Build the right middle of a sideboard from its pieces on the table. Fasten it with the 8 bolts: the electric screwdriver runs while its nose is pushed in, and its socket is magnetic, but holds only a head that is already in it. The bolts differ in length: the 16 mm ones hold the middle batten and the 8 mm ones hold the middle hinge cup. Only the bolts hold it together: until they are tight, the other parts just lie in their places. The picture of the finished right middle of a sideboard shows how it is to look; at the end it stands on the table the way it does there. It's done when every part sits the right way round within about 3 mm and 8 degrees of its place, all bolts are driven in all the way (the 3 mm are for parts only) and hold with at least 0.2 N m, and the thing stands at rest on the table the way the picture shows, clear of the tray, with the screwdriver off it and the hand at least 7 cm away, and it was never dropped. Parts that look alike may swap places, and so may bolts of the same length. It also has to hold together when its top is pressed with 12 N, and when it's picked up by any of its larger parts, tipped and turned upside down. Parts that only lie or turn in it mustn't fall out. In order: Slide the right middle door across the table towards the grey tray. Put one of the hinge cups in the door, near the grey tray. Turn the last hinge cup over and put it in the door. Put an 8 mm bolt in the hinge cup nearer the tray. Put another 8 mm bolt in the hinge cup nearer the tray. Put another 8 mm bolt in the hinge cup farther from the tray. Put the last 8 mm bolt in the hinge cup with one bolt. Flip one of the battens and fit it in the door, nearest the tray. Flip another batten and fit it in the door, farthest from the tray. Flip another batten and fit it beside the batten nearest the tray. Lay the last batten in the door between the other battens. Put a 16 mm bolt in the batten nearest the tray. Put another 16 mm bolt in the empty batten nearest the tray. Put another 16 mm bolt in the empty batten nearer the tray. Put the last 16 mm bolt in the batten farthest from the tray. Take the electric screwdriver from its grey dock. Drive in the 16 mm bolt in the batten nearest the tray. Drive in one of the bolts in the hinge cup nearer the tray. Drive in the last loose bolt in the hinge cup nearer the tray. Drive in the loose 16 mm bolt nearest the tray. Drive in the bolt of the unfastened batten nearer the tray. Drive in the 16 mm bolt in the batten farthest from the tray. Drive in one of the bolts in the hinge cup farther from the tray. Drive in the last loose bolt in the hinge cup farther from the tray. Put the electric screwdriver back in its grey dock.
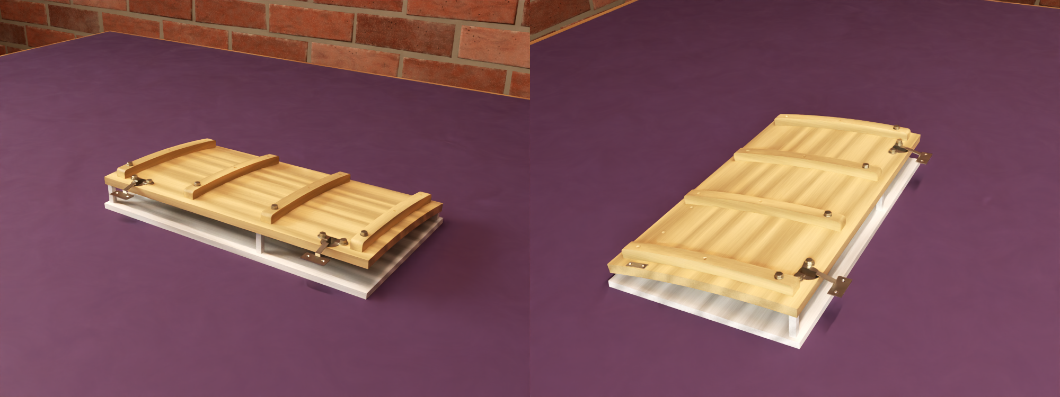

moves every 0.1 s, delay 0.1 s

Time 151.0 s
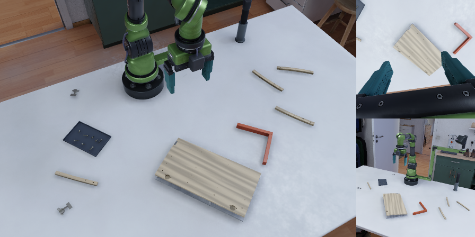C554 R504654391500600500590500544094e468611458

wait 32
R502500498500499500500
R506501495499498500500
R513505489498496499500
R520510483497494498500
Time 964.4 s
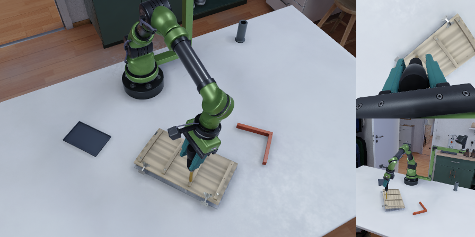C554 R505693354473596487448497585039e483626428

hold
R501499500
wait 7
R500500500
hold
R500501500
R500501500
hold
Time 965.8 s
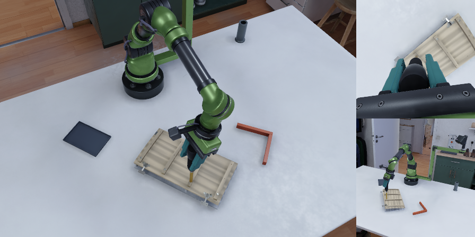C554 R505694354473596487448497585039e483626428

hold
hold
hold
hold
hold
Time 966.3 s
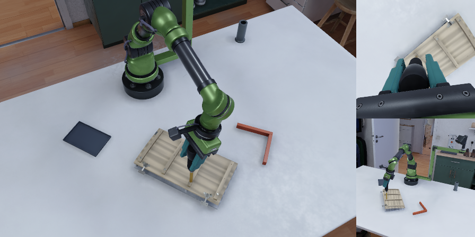C554 R505694354473596487448497585039e483626428

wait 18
R499500500
hold
R499499500
hold
hold
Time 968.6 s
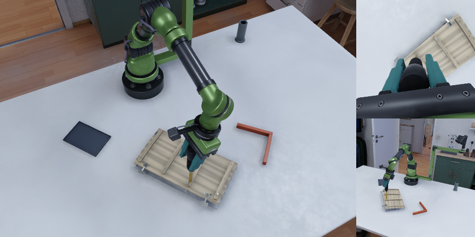C554 R504694354473596487448496585039e483626428

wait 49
R500500500
R500501500
R500502500
R500502500
R500503500
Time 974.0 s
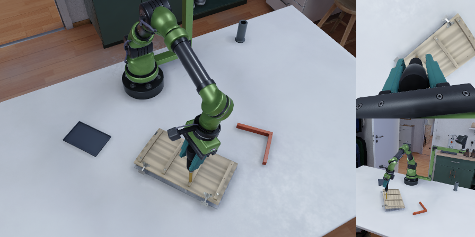C554 R504694354473596488448496585039e483626428

R500504500
R500504500
R500504500
R500504500
hold
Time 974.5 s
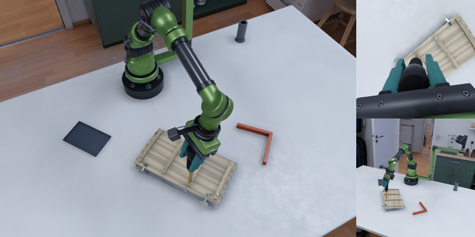C554 R504695354473596488448496585039e483626428

hold
hold
hold
hold
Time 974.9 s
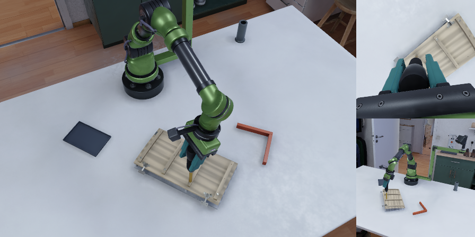C554 R504695354473596488448496585039e483626428

hold
hold
hold
R500504500
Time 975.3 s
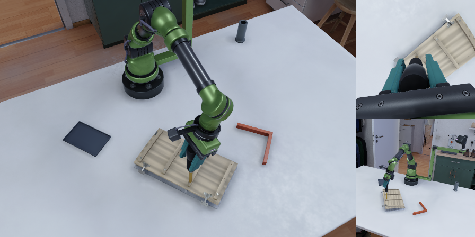C554 R504695354473596488448496585039e483626428

R500505500
R500505500
R500505500
R500506500
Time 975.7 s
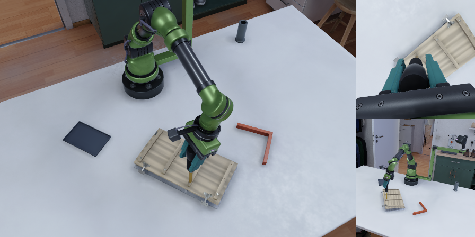C554 R504695354473596487448496585039e483626428

hold
hold
R500505500
R500506500
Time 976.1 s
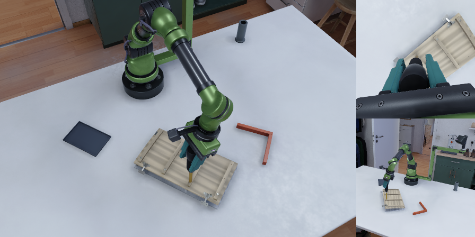C554 R504696354473596487448496585039e483626428

hold
R500506500
hold
R500506500
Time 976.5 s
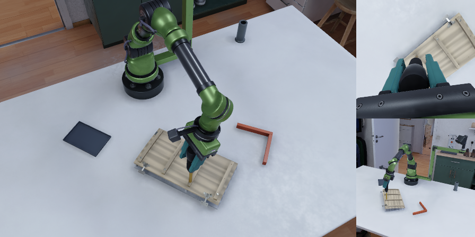C554 R504696354473596487448496585039e483626428

hold
R500506500
hold
R500506500
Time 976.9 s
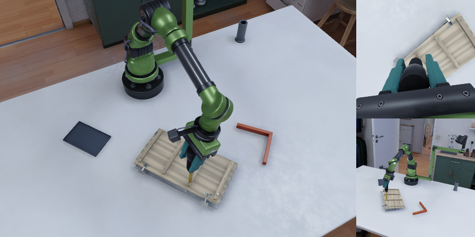C554 R504696354473596488448496585039e483626428

hold
R500507500
hold
hold
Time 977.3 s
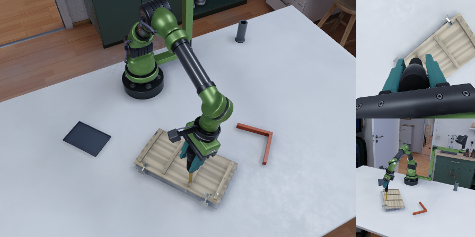C554 R504696354473596487448496585039e483626428

R500506500
hold
hold
R500506500
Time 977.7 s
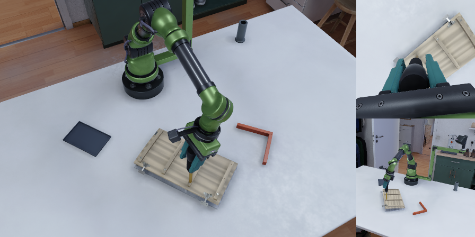C554 R504696354473595488448496585039e483626428

hold
R500506500
hold
R500506500
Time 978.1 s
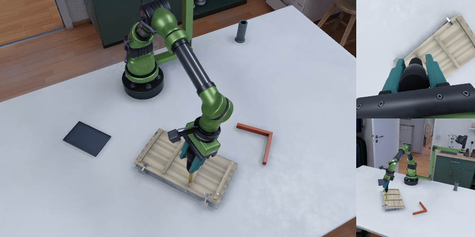C554 R504697354473595488448496585039e483626428

hold
R500507500
hold
hold
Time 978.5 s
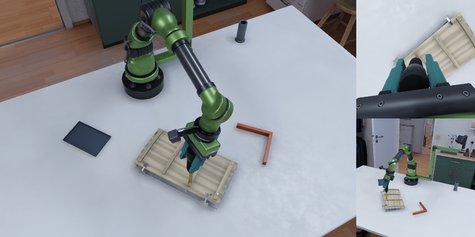C554 R504697354473596488448496585039e483626427

R500506500
hold
hold
R500506500
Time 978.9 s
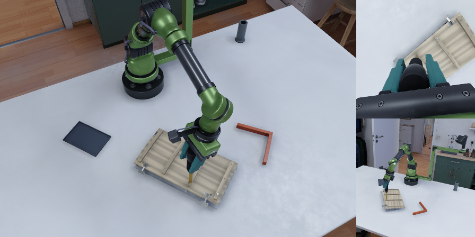C554 R504697354473595488448496585039e483626427

hold
hold
R500507500
hold
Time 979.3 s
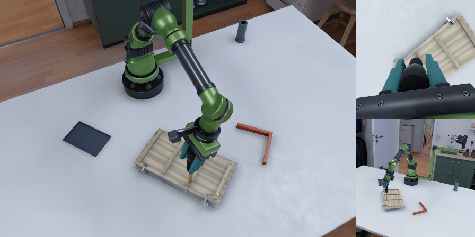C554 R504697354473596488448496585038e483626427

R499506501
hold
hold
R499507501
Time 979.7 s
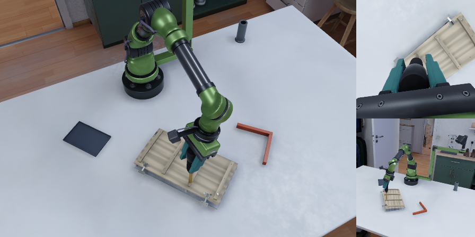C554 R504697354474596487448497585038e483626428

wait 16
R500506501
R500505501
R499503501
R498501502500500499500
R497501505498501498500
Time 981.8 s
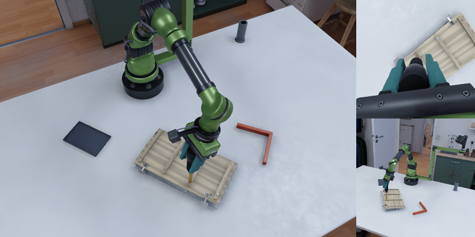C554 R504697354474596487448498585038e482625428

R495502509494501497500
R493504512492500495500
R491504513491500494500
R491505514491500494500
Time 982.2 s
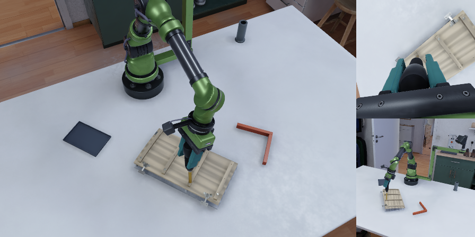C554 R502697357481595475448512584038e476618438

R491507514491501494500
R491507514491501494500
R492507513492501495500
R493508511494500496500
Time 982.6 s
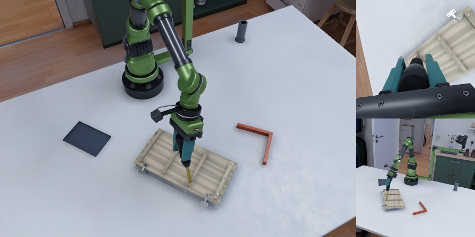C554 R498698363491591459451532581038e470613450

R495506507497500498500
hold
R499503502
R499501501502500501500
